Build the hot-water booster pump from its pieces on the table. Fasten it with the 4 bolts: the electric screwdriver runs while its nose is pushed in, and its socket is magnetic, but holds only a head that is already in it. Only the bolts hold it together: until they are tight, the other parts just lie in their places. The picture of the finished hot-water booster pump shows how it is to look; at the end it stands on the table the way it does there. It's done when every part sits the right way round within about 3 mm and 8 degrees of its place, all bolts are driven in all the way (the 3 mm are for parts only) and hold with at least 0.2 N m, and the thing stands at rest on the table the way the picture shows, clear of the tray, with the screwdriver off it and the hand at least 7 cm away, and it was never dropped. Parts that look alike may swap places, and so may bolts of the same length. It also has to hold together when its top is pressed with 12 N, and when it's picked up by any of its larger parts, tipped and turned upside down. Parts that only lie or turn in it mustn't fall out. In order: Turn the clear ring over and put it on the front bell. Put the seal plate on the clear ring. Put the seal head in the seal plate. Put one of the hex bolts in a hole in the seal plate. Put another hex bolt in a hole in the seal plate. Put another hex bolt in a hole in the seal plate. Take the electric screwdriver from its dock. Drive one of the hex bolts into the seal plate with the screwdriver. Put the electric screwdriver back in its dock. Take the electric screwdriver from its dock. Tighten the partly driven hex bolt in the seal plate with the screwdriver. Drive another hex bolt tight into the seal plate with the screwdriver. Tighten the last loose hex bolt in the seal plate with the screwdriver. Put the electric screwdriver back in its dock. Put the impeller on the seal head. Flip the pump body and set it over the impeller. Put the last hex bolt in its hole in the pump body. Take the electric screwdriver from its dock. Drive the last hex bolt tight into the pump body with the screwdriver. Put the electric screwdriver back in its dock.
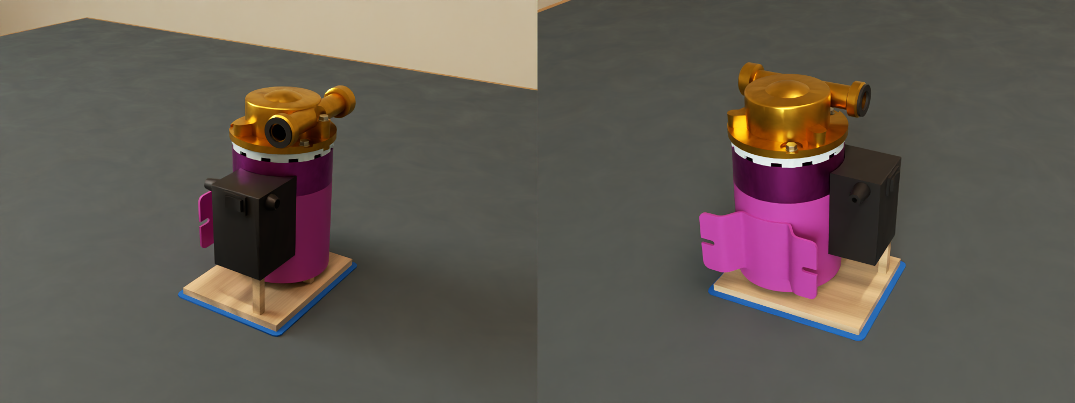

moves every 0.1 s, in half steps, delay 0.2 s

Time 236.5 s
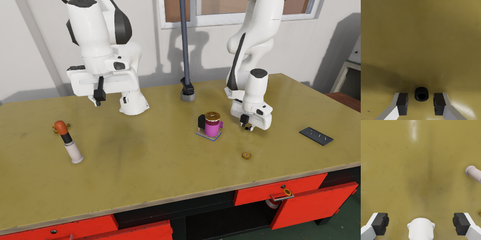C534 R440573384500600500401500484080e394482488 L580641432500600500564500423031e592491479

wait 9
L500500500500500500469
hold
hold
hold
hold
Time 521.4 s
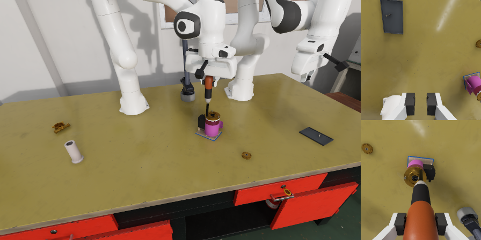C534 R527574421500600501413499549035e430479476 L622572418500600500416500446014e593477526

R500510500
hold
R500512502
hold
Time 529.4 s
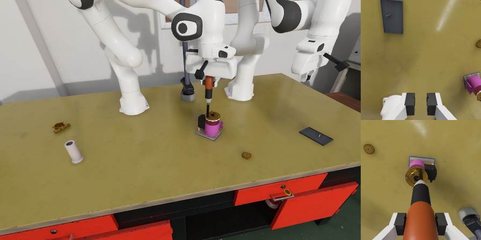C534 R527574420501600501414501550035e419485457 L622572418500600500416500446014e593477526

hold
hold
hold
hold
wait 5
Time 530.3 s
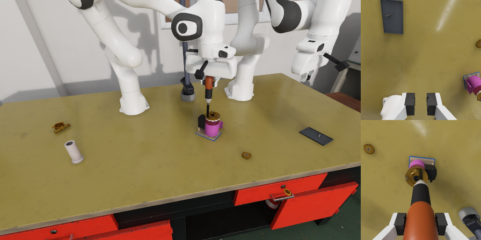C534 R527574420501600501414501550035e419485457 L622572418500600500416500446014e593477526

hold
hold
hold
hold
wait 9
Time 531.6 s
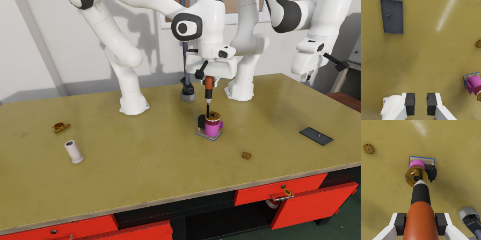C534 R527574420501600501414501550035e419485457 L622572418500600500416500446014e593477526

hold
hold
hold
hold
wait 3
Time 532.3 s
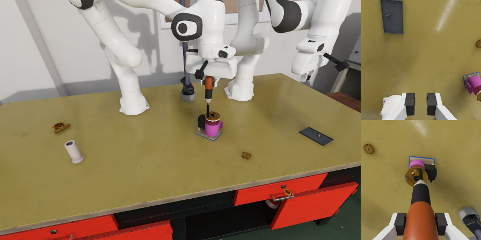C534 R527574420501600501414501550035e419485457 L622572418500600500416500446014e593477526

hold
hold
hold
hold
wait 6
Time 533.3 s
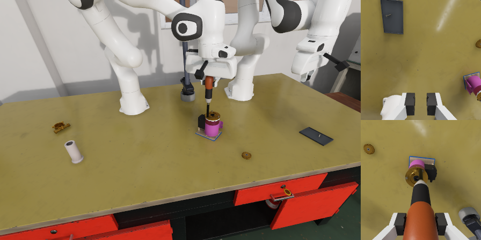C534 R527574420501600501414501550035e419485457 L622572418500600500416500446014e593477526

hold
hold
hold
hold
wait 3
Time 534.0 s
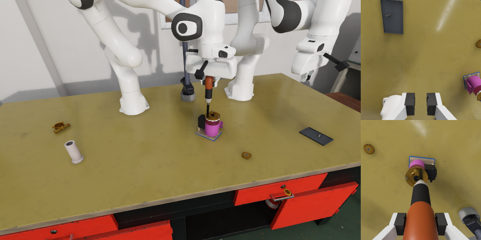C534 R527574420501600501414501550035e419485457 L622572418500600500416500446014e593477526

hold
hold
hold
hold
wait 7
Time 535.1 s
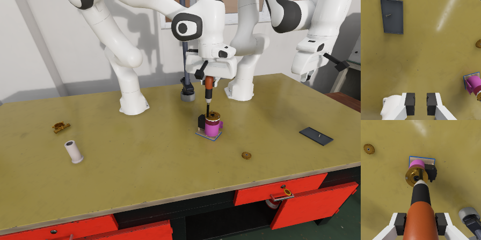C534 R527574420501600501414501550035e419485457 L622572418500600500416500446014e593477526

hold
hold
hold
hold
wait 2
